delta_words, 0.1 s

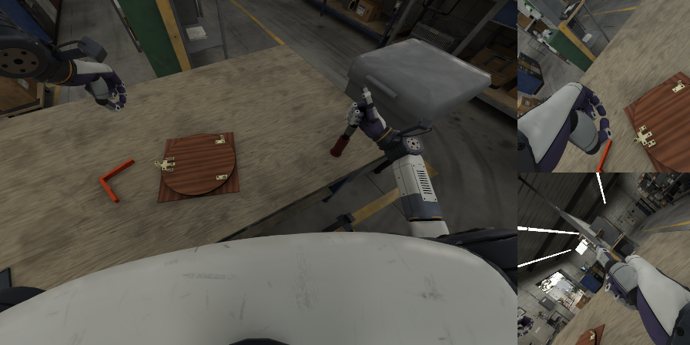R 269 383 448, -99 -10 9, 10 -17 98, 0, tips 67 94 80, 22 35 63, 5 32 58, -12 28 54, -27 35 66. L -359 311 380, 0 100 0, 13 0 -99, 0, tips 18 -37 107, 19 -57 108, 6 -43 74, -10 -41 66, -21 -39 60. Base. Camera 603, 0 87 50, 100 0 0

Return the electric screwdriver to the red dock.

R down 5 tipaway 0t497502500i500501498m499504498r500502496l500500497 L right 0t500500500i500500500m500500500r500500500l500500499 B500500500
